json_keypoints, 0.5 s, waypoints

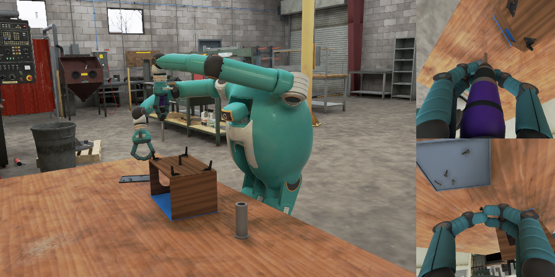R 464 -307 863, 11 38 -92, -89 45 8, 0, tips 0 -6 128, 12 5 130, -12 5 130. L 408 -203 1092, 1 -3 -100, 76 65 -1, 21, tips 0 19 144, 12 -19 146, -12 -17 146. Base. Camera 1099 1338 1319, -51 -84 -20, -85 52 -3
{"right": {"points": [450.5, -353.1, 972.6, 472.6, -311.5, 861.7, 454.9, -302.4, 863.4], "thumb": [0.0, -5.6, 128.0], "index": [11.5, 4.8, 129.5], "middle": [-11.5, 5.1, 129.7]}, "left": {"points": [406.8, -199.3, 1211.5, 423.7, -190.3, 1091.3, 392.6, -216.6, 1091.8], "thumb": [0.0, 19.4, 144.3], "index": [11.5, -19.4, 146.0], "middle": [-11.5, -17.4, 145.6]}, "base": [0.0, 0.0, 0.000]}

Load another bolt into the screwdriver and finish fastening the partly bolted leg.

{"right": {"points": [426.3, -353.9, 973.1, 453.7, -271.5, 889.7, 435.0, -274.3, 883.2], "thumb": [0.0, -4.2, 127.8], "index": [11.5, 3.8, 129.6], "middle": [-11.5, 4.4, 128.9]}, "left": {"points": [406.4, -199.2, 1212.7, 417.8, -194.9, 1092.6, 397.9, -211.7, 1092.9], "thumb": [0.0, -10.0, 128.9], "index": [11.5, 5.6, 135.4], "middle": [-11.5, 3.5, 135.7]}, "base": [-0.1, 0.1, 0.000]}
